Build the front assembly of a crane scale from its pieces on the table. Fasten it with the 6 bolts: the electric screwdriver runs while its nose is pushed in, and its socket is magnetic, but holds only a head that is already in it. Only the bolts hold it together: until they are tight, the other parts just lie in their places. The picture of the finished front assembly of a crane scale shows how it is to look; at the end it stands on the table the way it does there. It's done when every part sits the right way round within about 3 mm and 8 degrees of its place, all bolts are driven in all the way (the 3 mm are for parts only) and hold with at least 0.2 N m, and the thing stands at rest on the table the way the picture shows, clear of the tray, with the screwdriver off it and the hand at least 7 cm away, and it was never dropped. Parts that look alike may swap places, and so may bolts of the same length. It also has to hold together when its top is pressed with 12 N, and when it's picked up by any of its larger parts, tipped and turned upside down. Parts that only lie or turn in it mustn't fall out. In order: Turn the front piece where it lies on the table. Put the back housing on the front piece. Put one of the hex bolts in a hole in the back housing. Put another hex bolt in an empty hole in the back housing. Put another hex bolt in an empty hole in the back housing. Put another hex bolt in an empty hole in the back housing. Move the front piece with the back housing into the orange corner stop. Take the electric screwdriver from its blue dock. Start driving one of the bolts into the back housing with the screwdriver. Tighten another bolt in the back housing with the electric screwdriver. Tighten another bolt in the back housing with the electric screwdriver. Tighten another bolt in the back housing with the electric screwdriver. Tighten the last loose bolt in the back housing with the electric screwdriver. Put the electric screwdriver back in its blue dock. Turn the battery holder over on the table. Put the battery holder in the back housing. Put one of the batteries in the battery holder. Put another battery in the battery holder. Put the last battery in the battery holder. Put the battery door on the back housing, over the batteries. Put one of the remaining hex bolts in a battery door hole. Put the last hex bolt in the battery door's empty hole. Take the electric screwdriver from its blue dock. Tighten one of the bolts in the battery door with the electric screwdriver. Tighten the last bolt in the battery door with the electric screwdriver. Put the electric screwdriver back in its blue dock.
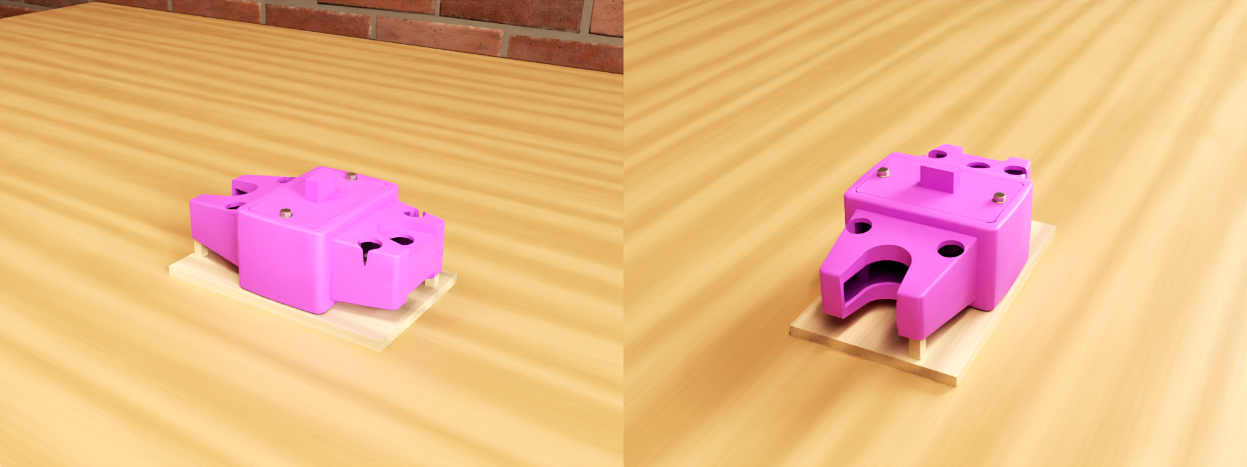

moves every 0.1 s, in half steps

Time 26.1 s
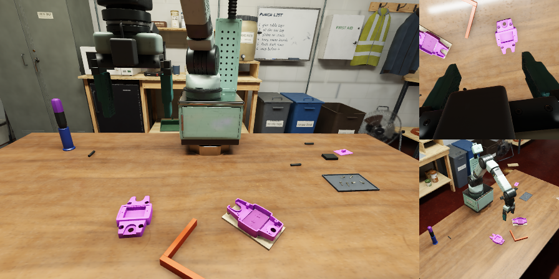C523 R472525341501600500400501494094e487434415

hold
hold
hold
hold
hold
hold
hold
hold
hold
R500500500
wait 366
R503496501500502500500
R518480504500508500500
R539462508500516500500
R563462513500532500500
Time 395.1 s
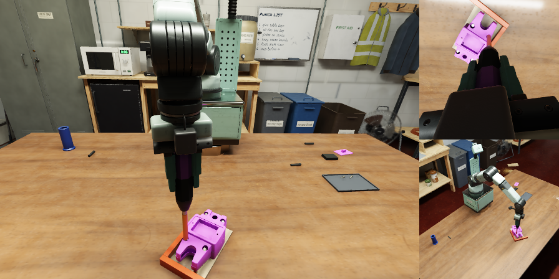C523 R493555331501600500404501471032e481452398

R499500504
R501502504
R501502502
R500504500
R500504500
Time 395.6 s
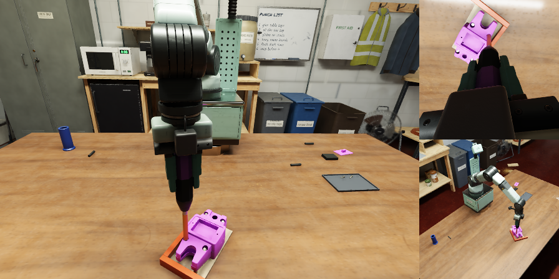C523 R493556331501600500404501471032e481452398

R500504500
R500498500
hold
hold
hold
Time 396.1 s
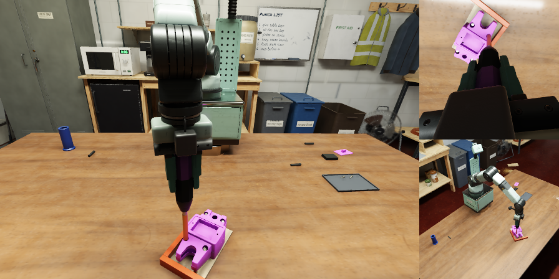C523 R493556331501600500404501471032e481452398

R500498500
hold
hold
hold
hold
hold
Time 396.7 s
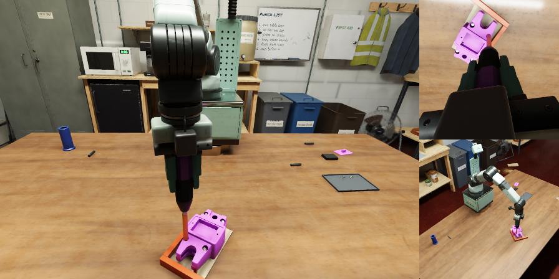C523 R493556331501600500404501471032e481452398

hold
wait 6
R500502500
R500506500
R500508500
R500508500
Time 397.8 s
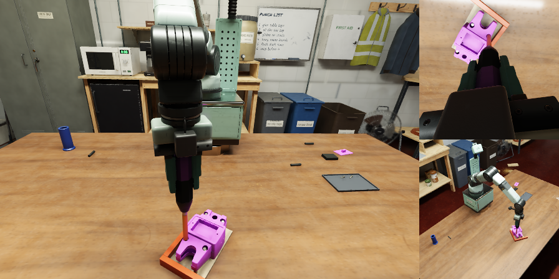C523 R493557331501600500404501471032e481453398

hold
hold
hold
R500506500
hold
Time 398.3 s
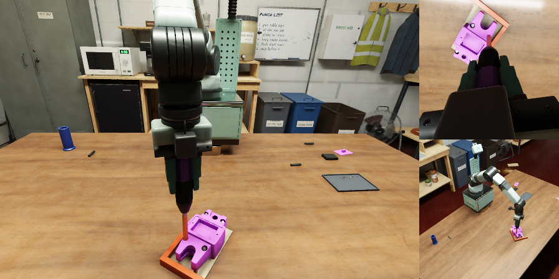C523 R493557331501600500404501471032e481453398

hold
hold
R501506502
hold
hold
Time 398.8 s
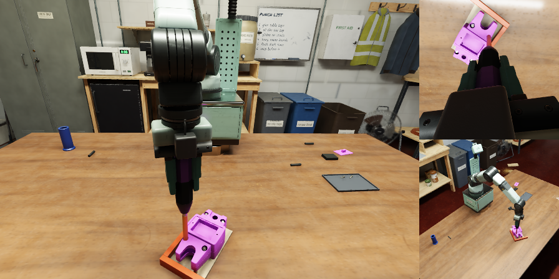C523 R493558331501600500404501471032e481453398

R500506500
hold
hold
hold
R500506500
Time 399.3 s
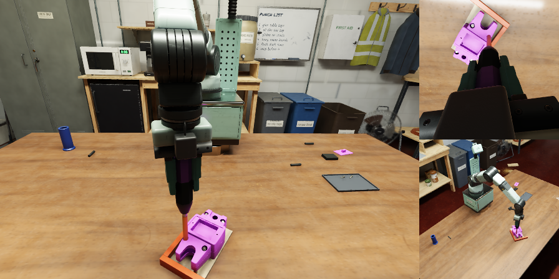C523 R493558331501600500404501471032e481453398

hold
hold
R501506502
hold
hold
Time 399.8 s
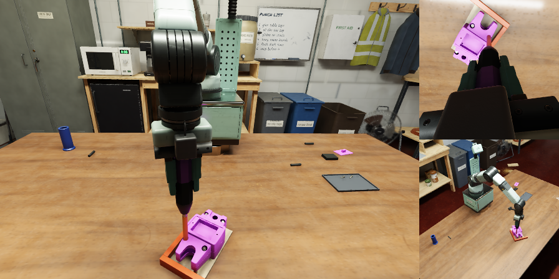C523 R493558331501600500404501471032e481453398

R500506500
hold
Re535496497
hold
hold
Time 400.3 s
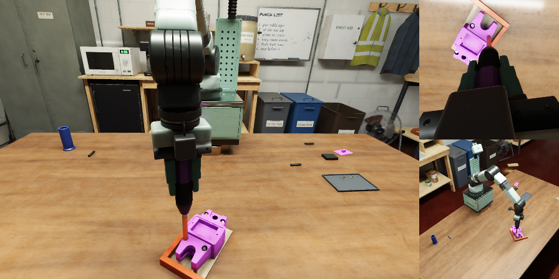C523 R493558331501600500404501471032e486452397

hold
hold
hold
hold
hold
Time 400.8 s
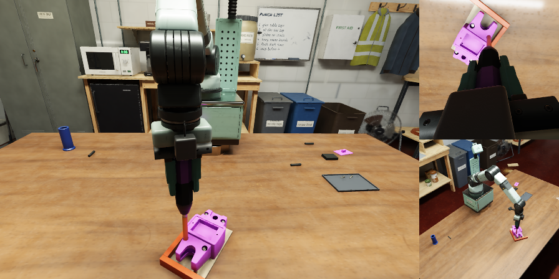C523 R493558331501600500404501471032e486452397

hold
hold
hold
hold
R497502499
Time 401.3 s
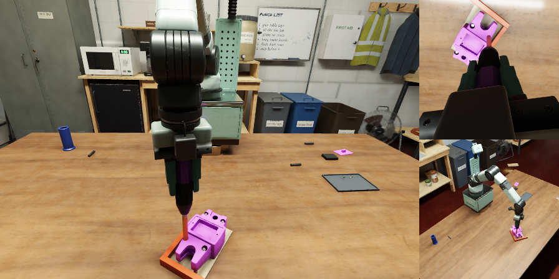C523 R493558331501600500404501471032e486452397

R492500496
R490500495
R488500496
R490500495
hold
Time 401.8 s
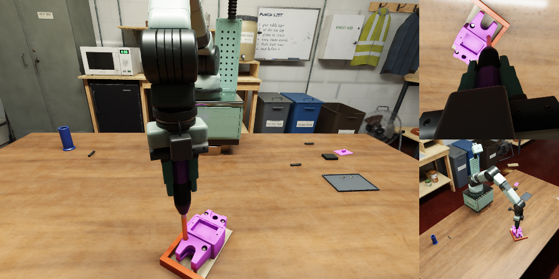C523 R492558331504600501404504471032e484453397

hold
hold
hold
hold
hold
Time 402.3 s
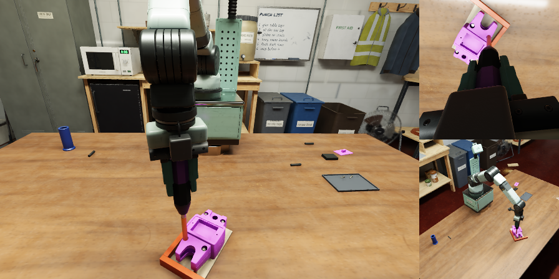C523 R492558331503600502404504471032e484453397

hold
hold
hold
hold
hold
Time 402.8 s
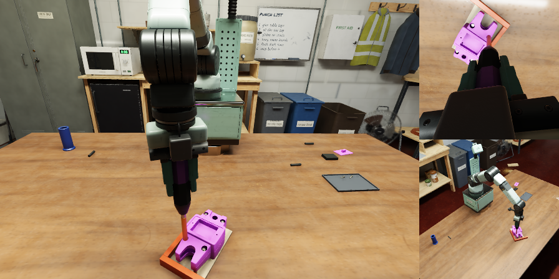C523 R492558331503600502404504471032e484453397

hold
hold
hold
hold
R491498497497500505500
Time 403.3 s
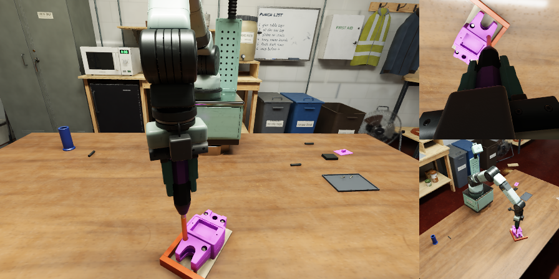C523 R492558331503600502404504471032e484453397

R486498496496500501500
R482498496497500499500
R482498496499500498500
R480498496499500498500
R479498494499500498500
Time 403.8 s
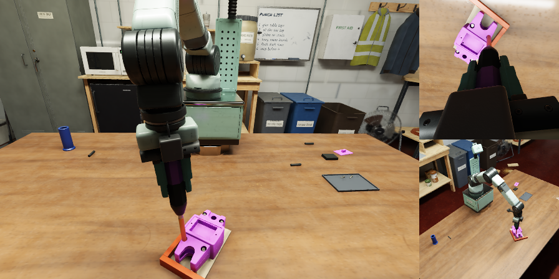C523 R490558330509600502405509471032e479454397

R479498494499500498500
R479498494498500501500
R480496496498500501500
R479496494498502501500
R482494496
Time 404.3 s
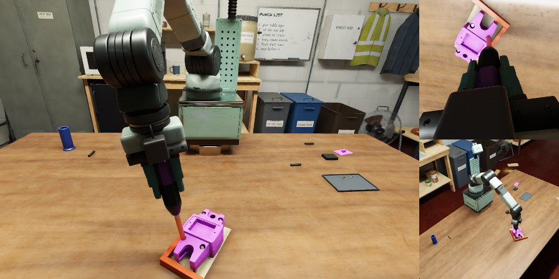C523 R487558330516599504406517471032e474457397

R488492496496500506500
R490488495
R490488495
R492490496
R492490496
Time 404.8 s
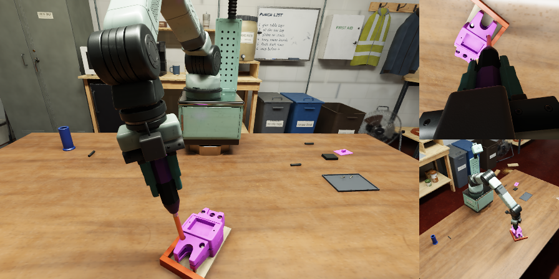C523 R486557330517598504406518471032e473456397

R496492495496500508500
R501494496497500509500
R513494502498500507500
R511496503499500504500
R509498503499500504500
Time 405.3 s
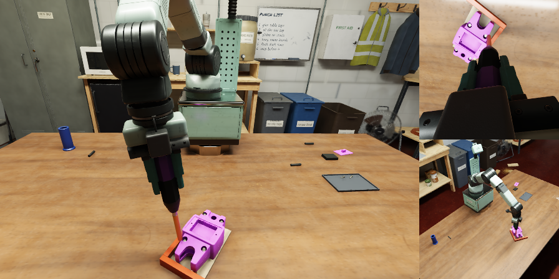C523 R487556330512599502405512471032e477454398

R511498503499500504500
R513496502499500504500
R512498504499500504500
R512498504500500506500
R512498504500500506500
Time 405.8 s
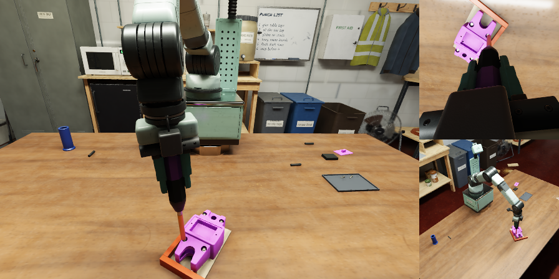C523 R490556331507600501405507471032e481453398

R511498503497500505500
R511498503497500505500
R509494503500500506500
R509490501500500506500
R509490501499500504500
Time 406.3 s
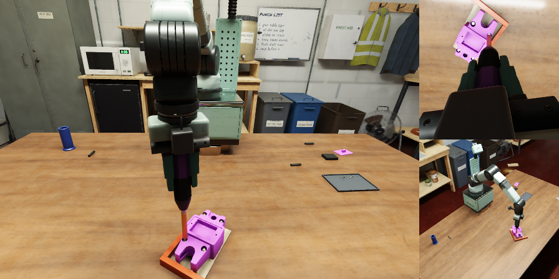C523 R493555331502600500404502471032e485451398

hold
hold
hold
hold
hold
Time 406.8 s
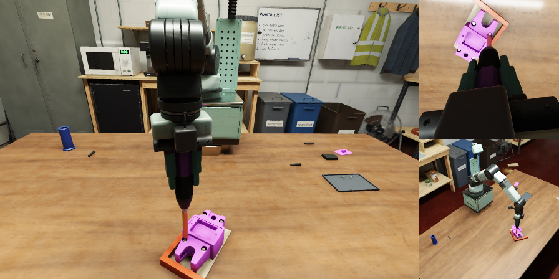C523 R493555331501600500404501471032e486450399

hold
hold
hold
hold
hold
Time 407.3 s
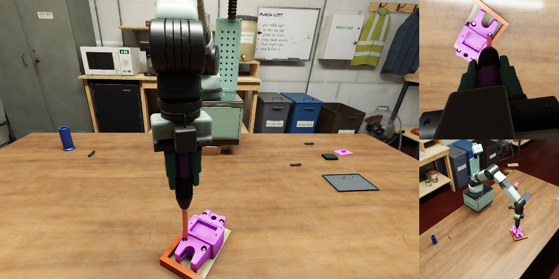C523 R493555331501600500404501471032e486450399

hold
hold
hold
hold
hold
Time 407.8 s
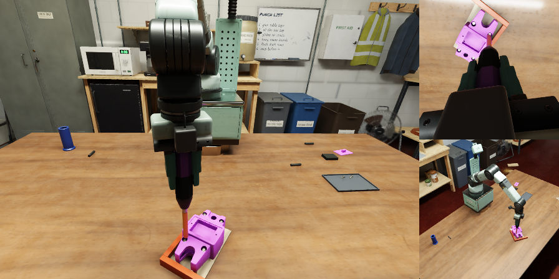C523 R493555331501600500404501471032e486450399

hold
hold
hold
hold
hold
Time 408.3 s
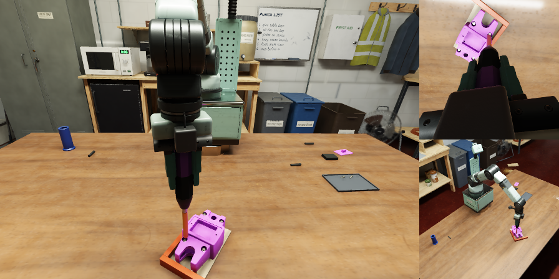C523 R493555331501600500404501471032e486450399

hold
hold
hold
hold
hold
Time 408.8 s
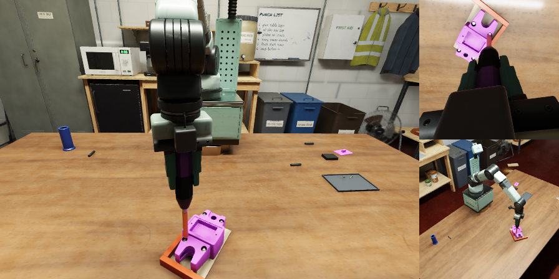C523 R493555331501600500404501471032e486450399

hold
hold
hold
hold
hold
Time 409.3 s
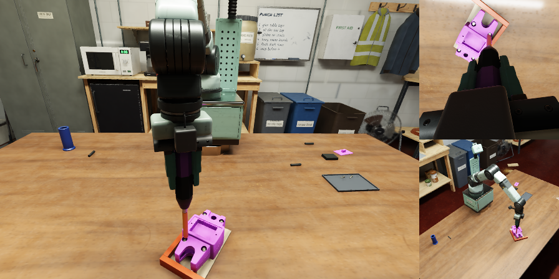C523 R493555331501600500404501471032e486450399

hold
hold
hold
hold
hold
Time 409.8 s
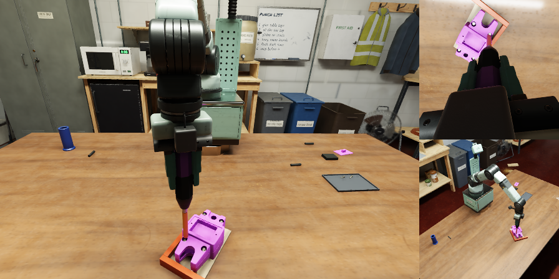C523 R493555331501600500404501471032e486450399

hold
hold
hold
hold
hold
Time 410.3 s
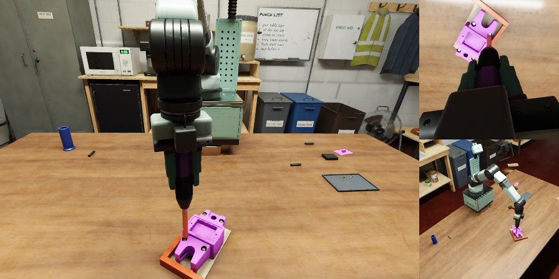C523 R493555331501600500404501471032e486450399

hold
hold
hold
hold
hold
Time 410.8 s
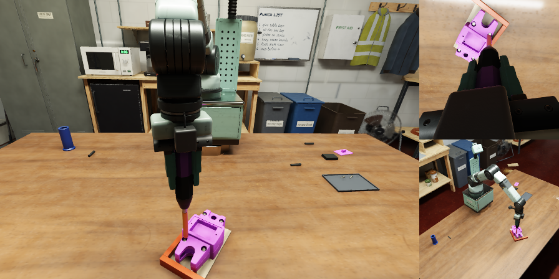C523 R493555331501600500404501471032e486450399

hold
hold
hold
R501494502500504500500
R506484511500524500500
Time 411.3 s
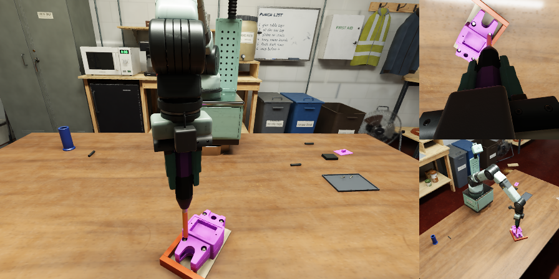C523 R493555331501600500404501472032e486450399

R511474521500544500500
R513478527500558500500
R513488527500564500500
R513494527500568500500
R513494527501568502500
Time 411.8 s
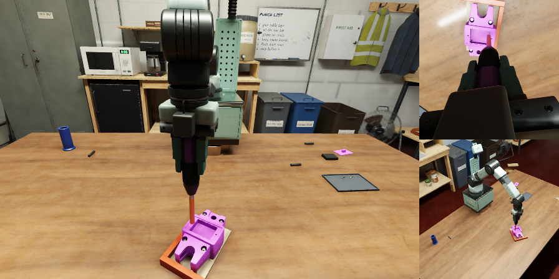C523 R496551338501600500403501524032e492444404

R511496526500566500500
R513498525500568500500
R512500523500568500500
R515500525500568500500
R515504525500568500500
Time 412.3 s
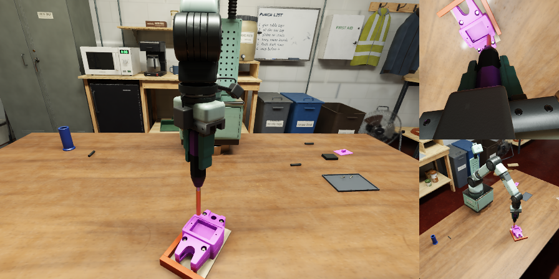C523 R500551345500600500435501576032e500440408

R515510525502564499500
R512518523502554499500
R508520518500536500500
R506514511500518500500
hold
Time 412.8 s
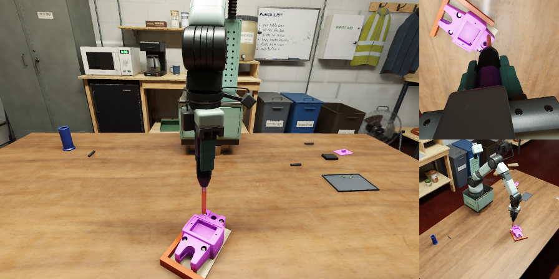C523 R502555350501600500471500596032e505440408

hold
hold
hold
hold
hold
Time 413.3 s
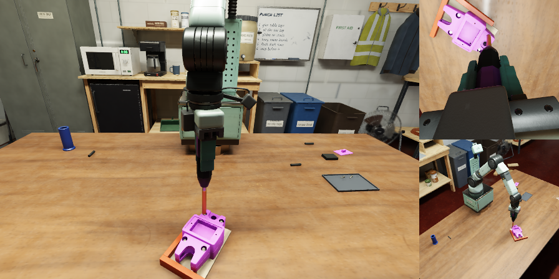C523 R502555350501600500471500596032e505440408

hold
hold
hold
hold
hold
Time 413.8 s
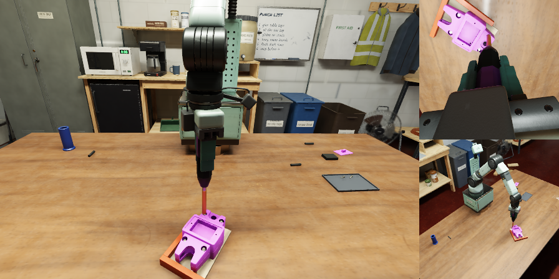C523 R502555350501600500471500596032e505440408

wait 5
R503500501
R503502501
R502504499
R500504500
R501504502
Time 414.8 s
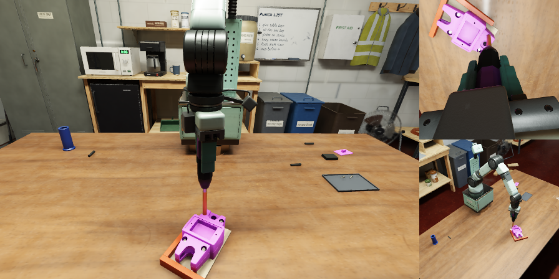C523 R503556350501600500471500596032e505440408

R500498500
hold
hold
hold
hold
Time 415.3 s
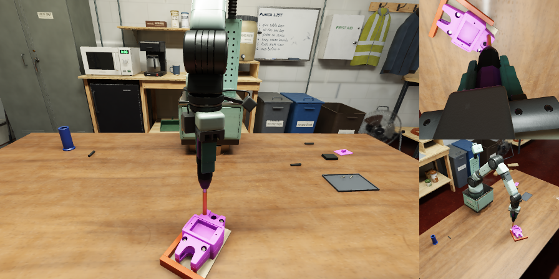C523 R503557350501600500471500596032e505440408

hold
hold
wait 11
R501500502
R501504502
R501506502
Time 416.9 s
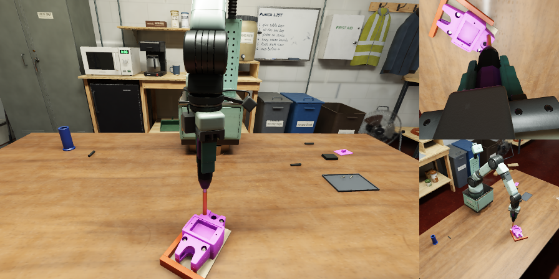C523 R503557350501600500471500596032e505440408

R500508500
hold
hold
hold
R501506502
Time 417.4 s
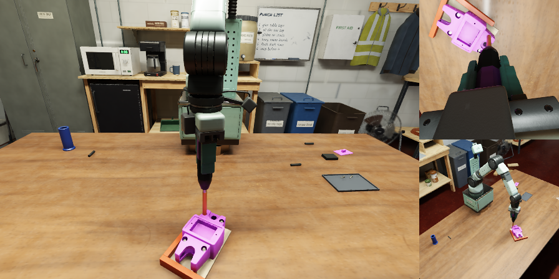C523 R503557350501600500471500596032e505440407

hold
R501506502
hold
hold
hold
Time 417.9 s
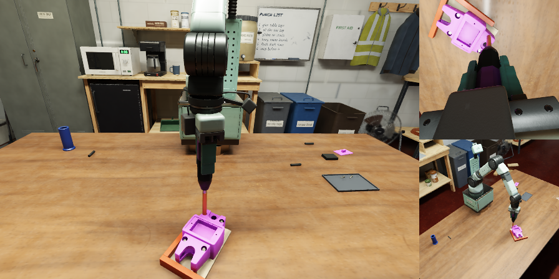C523 R503557350501600500471500596032e506441407

R501506502
hold
hold
R501506502
hold
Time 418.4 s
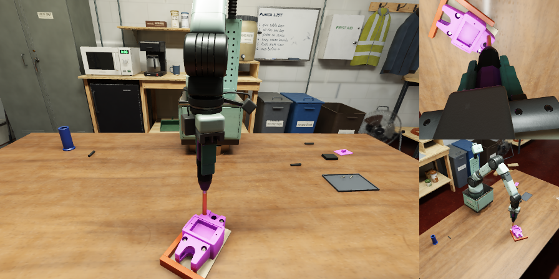C523 R503558350501600500471500596032e506441407

hold
hold
R501506502
hold
hold
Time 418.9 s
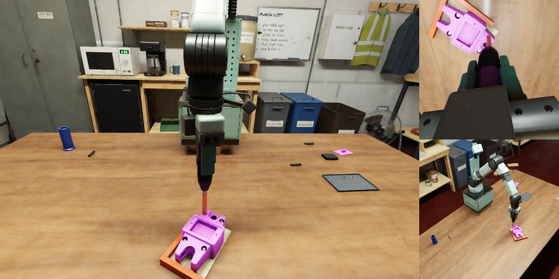C523 R503558350501600500471500596032e506441407

R501506502
hold
hold
R501506502
hold
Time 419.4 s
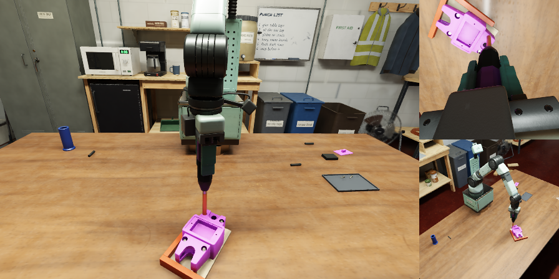C523 R503558350501600500471500596032e506441407

hold
R501506502
hold
hold
hold
